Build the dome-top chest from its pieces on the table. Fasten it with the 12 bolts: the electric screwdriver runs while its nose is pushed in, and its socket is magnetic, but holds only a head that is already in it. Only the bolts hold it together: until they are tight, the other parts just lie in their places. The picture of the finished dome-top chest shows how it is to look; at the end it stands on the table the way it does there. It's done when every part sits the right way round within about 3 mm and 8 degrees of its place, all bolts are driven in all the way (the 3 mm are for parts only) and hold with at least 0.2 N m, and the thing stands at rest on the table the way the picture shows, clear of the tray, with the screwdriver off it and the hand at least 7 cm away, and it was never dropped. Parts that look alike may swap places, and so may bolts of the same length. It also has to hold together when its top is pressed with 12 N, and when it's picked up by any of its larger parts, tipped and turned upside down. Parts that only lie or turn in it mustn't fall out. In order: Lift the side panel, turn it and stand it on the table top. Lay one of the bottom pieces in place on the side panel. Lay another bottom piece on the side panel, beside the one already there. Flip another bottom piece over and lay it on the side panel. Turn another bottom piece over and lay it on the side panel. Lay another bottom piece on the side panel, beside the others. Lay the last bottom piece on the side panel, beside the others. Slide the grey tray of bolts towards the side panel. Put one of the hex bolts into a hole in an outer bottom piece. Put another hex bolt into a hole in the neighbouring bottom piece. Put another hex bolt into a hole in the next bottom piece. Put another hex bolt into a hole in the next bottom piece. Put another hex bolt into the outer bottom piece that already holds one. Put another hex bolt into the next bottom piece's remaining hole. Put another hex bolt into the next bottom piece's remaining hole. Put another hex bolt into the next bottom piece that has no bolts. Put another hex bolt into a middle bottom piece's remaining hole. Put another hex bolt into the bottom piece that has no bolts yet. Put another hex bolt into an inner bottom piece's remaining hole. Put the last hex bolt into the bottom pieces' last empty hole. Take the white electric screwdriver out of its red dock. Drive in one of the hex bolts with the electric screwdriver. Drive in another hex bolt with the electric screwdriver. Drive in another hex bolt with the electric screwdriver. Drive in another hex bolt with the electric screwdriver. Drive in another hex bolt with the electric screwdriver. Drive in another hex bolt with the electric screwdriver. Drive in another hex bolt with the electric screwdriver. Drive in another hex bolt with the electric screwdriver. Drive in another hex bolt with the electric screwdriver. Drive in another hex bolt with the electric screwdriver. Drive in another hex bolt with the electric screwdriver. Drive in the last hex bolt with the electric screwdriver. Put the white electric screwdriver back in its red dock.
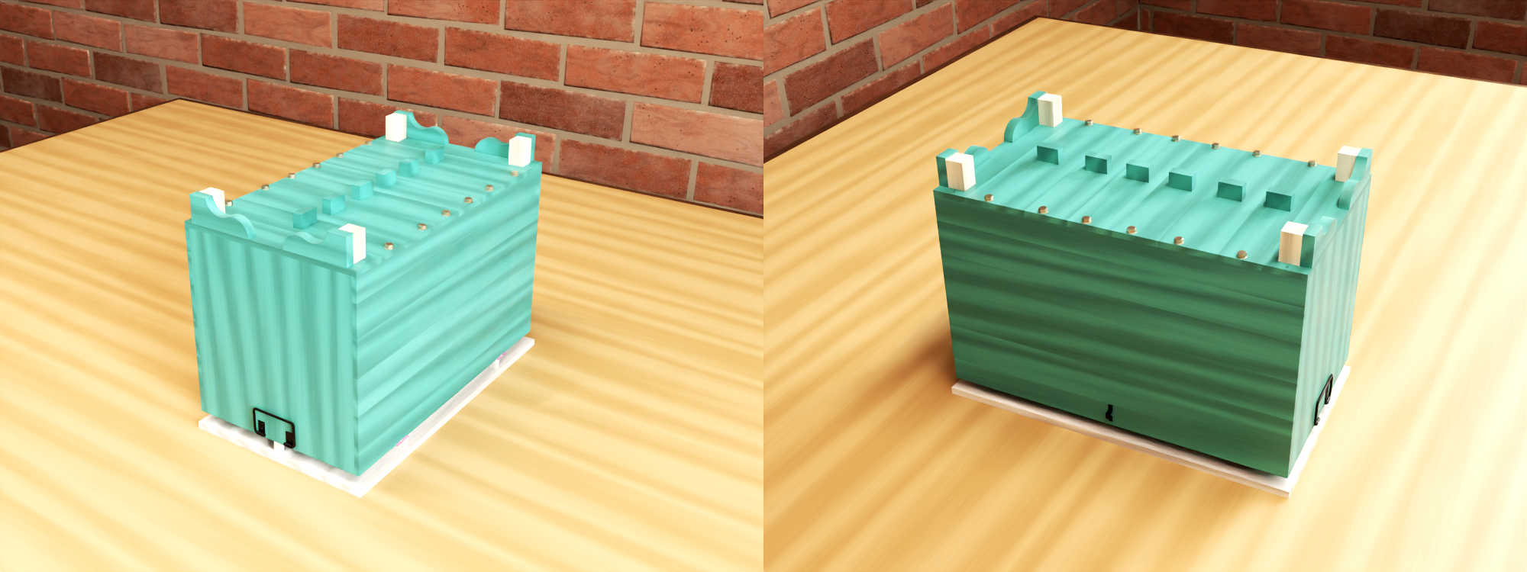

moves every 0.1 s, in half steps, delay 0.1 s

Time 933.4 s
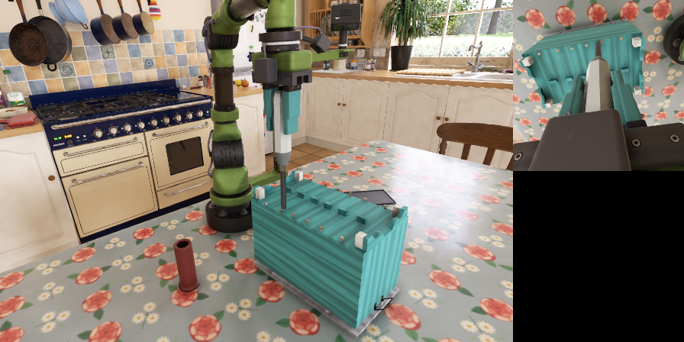C523 R510536385501600500433501574032e478492455

R515506483
R508508493
R501508498
R499504502
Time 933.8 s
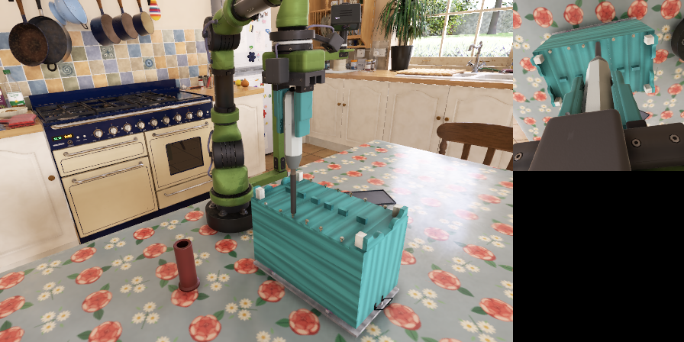C523 R513537381501600499433501574032e479493449

R499504502
R500506500
R500510500
R500512500
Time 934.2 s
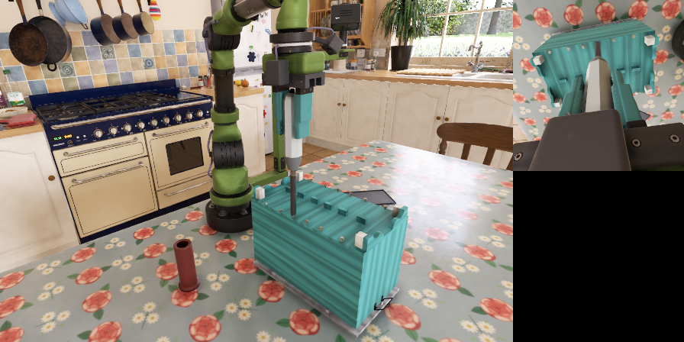C523 R513537381501600499433501574032e479493450

R500512500
R499512502
R499512502
R502512501
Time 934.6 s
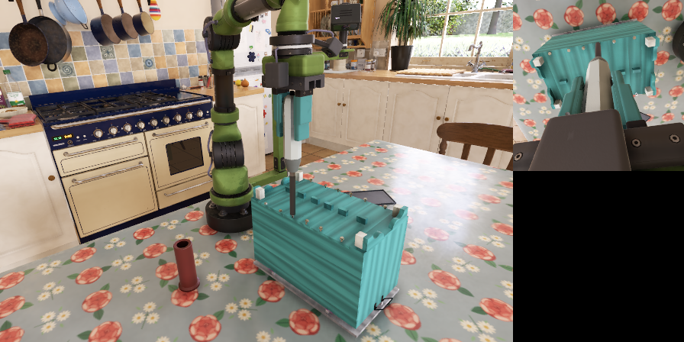C523 R513538381500600499433501574032e479493450

hold
R500512500
hold
hold
